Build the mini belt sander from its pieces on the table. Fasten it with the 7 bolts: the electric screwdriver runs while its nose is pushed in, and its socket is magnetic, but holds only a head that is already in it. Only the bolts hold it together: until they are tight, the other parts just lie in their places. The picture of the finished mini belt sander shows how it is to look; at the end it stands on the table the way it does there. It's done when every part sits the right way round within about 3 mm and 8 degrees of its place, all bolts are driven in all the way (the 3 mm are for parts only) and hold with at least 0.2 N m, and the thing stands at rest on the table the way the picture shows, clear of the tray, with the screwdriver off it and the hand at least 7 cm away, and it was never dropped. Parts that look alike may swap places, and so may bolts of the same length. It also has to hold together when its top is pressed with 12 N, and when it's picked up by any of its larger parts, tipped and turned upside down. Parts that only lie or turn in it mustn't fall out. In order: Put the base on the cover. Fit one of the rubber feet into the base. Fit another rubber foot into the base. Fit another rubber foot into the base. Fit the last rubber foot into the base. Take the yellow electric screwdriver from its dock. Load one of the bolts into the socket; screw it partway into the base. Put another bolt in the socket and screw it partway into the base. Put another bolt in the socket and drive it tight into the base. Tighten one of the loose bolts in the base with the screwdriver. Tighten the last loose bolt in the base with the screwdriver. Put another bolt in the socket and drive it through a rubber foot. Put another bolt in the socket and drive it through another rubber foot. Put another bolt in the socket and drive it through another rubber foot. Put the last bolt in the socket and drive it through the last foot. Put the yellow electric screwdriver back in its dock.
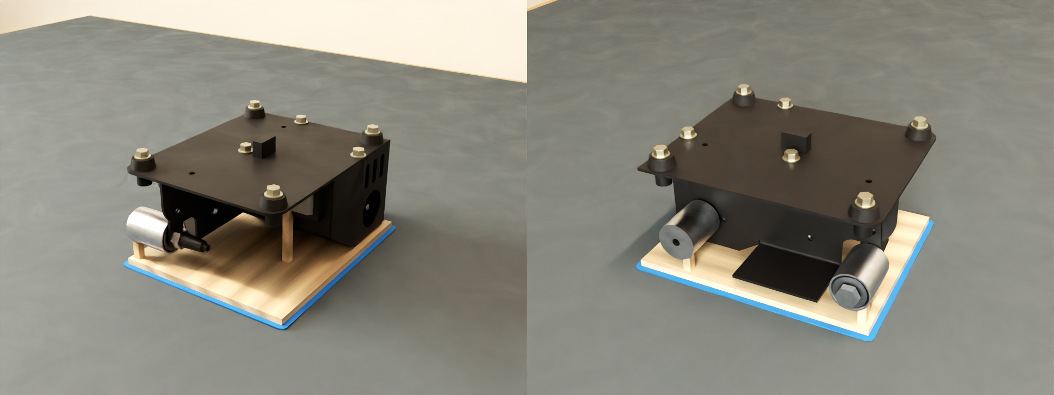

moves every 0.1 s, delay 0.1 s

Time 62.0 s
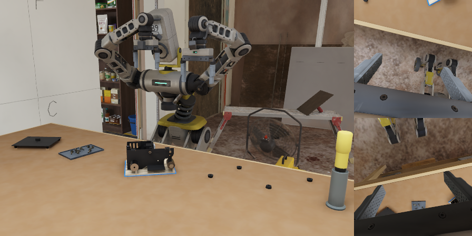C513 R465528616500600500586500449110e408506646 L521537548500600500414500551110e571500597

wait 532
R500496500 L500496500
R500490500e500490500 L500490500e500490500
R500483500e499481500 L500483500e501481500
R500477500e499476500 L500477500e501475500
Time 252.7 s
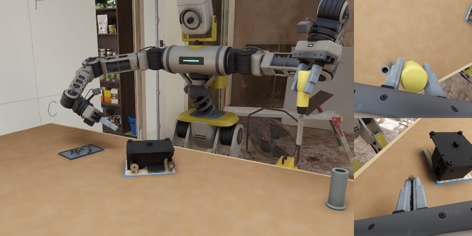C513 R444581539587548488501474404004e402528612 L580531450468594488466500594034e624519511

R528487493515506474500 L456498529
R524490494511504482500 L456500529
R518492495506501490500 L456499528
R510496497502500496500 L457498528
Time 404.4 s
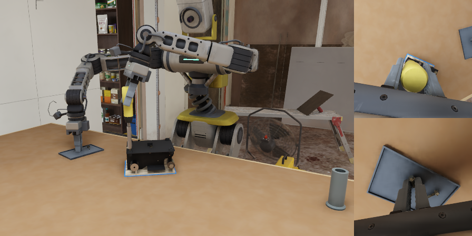C513 R403605541500600500502500600009e402523608 L460546485467594489466500594034e548511493

hold
R500501500
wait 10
R500498500 L500502499
R500491500 L500504499
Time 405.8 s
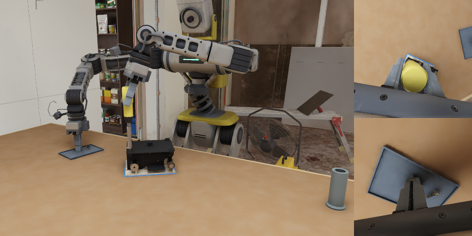C513 R402605541500600500502500600004e402523608 L460546485467594489466500594034e548511493

R502482499499497498500 L501505500
R506475499498492496500 L501506500
R512474498496483493500 L500507500
R519478498493473488500
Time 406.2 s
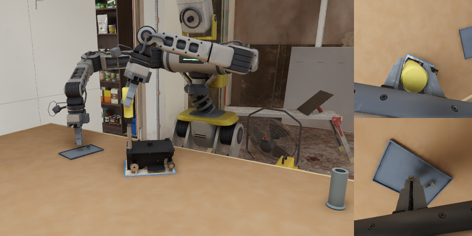C513 R404596541505600498493503600004e402520610 L460547485467594489466500594034e548512493

R523483497490467486500
R524488497488466486500e499500509
R524491497485466487500 L500506499
R523492497483466488500
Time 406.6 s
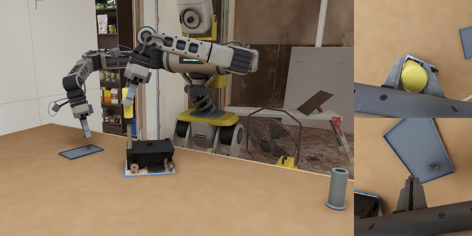C513 R415589539528596489450524583004e401520615 L460547485467594489466500594034e548512493

R522493498481467489500
R521493497479469489500
R521493497477470490500 L500506500
R521494497475471491500
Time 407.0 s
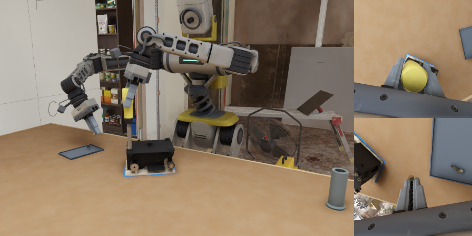C513 R424586538550584481425553539004e401523619 L460547485467594489466500594034e548513493

R520494497473472492500
R519494498471474492500 L500506499
R520494498469475493500
R520493498468477494500 L500506500
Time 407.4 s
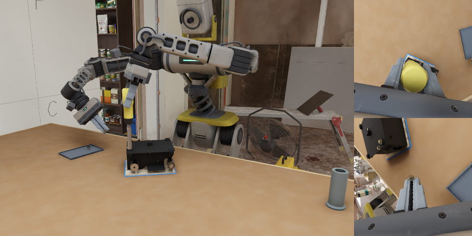C513 R433583537569567473428567482004e402528621 L460547485467594489466500594034e548513493

R521493497467479494500 L500506500
R521493497466481494500
R521492497465483495500e504513501
R523491498464485495500 L500506499
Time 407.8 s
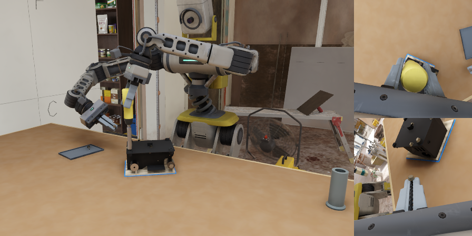C513 R443580536583545468446549431004e403534623 L460548485467594488466500594034e548513493

R524492498464488496500
R524493498467491497500
R522492498474493497500 L500506500
R519494499484496498500
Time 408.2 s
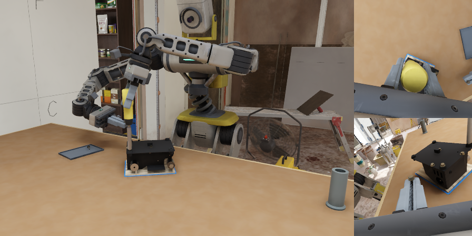C513 R453576535591523464461509408004e406541624 L460548485467594489466500594034e548513493

R513497499493499499500
R506499499 L500506499
R501500499499500500500
L500506499
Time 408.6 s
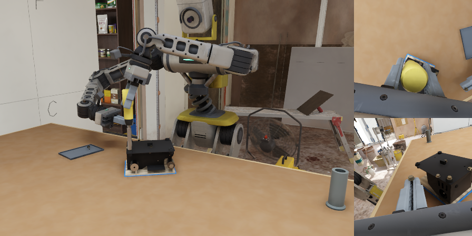C513 R458574535592518464463500407004e407544624 L460548485467594489466500594034e548513493

hold
hold
hold
hold
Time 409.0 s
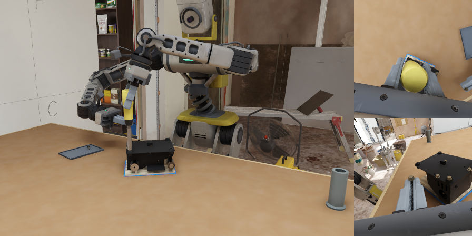C513 R458574535592518464463500407004e407544624 L460548485467594489466500594034e548513493

hold
hold
hold
hold
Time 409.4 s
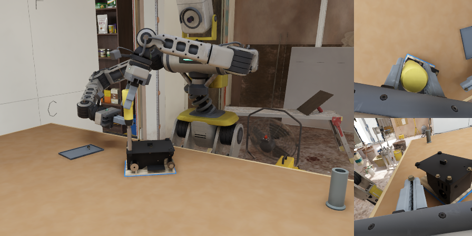C513 R458575535592518464463500407004e407544624 L460548485467594489466500594034e548513493

hold
hold
hold
hold
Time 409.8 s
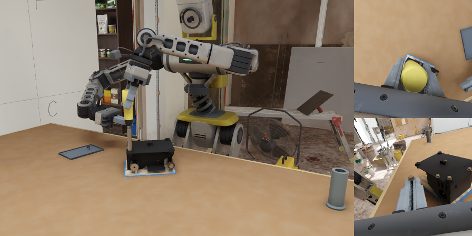C513 R458574535592518464463500407004e407544624 L460548485467594488466500594034e548513493

R500500500 L500505499
hold
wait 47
L500504499
L500499500
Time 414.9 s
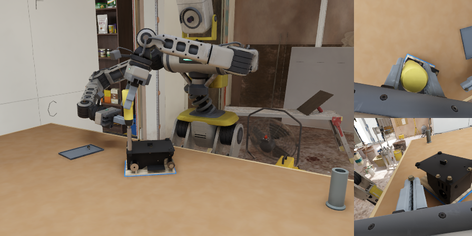C513 R458574535592518464463500407004e407544624 L460548485467594489466499594034e548513493

L500493500
L500486499
L500475500
L500464503
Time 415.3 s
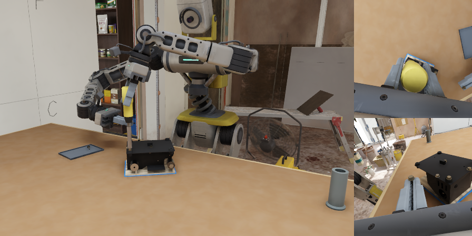C513 R458575535592518464463500407004e407544624 L460544484468594489466499594034e548512493

L498461509
L496467522e493479506
L495477536
L495489545
